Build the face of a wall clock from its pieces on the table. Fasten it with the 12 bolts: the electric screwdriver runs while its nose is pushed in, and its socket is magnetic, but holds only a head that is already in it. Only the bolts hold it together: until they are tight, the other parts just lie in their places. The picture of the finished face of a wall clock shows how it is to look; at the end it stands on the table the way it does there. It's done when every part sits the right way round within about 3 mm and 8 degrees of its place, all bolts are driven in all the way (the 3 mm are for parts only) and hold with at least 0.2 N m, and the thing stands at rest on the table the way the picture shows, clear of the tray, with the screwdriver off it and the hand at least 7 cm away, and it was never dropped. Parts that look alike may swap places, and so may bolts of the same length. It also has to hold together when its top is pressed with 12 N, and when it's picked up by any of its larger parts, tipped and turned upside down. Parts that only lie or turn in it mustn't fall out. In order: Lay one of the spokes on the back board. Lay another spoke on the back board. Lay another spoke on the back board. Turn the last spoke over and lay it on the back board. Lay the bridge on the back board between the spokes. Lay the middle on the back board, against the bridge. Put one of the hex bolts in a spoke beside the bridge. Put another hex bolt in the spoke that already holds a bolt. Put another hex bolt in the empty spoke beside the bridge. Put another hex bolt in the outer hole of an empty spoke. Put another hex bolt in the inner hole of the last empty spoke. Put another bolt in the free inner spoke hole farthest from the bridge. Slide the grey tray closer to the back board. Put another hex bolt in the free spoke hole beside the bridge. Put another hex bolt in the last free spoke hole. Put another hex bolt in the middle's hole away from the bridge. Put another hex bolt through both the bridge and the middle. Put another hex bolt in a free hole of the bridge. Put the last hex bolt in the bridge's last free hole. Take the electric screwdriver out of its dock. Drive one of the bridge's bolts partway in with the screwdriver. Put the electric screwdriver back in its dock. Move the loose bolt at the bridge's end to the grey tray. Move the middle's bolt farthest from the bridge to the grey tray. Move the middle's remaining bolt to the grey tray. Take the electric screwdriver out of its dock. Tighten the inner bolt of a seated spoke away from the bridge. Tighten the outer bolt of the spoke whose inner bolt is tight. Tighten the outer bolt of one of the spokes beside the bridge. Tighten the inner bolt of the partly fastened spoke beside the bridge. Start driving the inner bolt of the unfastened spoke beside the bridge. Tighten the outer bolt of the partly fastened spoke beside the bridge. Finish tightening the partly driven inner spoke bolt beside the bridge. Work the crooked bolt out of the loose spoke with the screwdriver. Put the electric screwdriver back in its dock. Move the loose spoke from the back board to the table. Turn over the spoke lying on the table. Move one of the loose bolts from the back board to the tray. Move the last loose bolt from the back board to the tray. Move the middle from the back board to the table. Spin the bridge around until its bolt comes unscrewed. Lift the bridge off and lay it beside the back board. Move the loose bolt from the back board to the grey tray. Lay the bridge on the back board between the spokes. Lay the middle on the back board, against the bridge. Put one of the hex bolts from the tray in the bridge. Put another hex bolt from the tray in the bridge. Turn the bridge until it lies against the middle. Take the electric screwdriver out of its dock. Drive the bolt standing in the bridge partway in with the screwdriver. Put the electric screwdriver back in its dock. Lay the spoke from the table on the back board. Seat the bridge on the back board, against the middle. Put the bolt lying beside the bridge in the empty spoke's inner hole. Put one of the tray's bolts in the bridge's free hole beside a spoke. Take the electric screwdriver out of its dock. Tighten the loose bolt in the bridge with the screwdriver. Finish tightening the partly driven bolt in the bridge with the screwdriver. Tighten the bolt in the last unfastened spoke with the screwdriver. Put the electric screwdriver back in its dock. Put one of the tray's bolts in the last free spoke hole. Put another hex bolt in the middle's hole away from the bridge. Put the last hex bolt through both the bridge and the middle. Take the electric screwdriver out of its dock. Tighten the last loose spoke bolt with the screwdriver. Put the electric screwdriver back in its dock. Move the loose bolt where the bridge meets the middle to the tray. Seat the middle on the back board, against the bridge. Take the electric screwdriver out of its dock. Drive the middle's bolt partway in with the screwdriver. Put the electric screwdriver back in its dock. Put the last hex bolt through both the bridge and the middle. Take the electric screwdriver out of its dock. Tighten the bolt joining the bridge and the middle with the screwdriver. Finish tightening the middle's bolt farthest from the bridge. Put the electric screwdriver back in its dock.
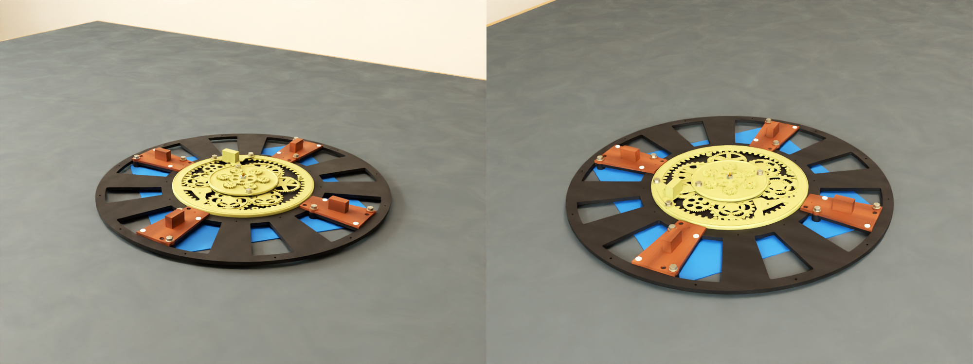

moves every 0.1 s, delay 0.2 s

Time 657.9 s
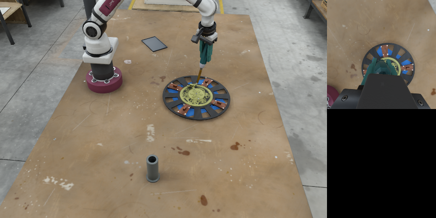C543 R550660504510598518570506429028

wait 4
R498497500501498499500
R496496500502496497500
R494496500503493494500
R491496501504489492500
R490497501504489492500
R492499500503492494500
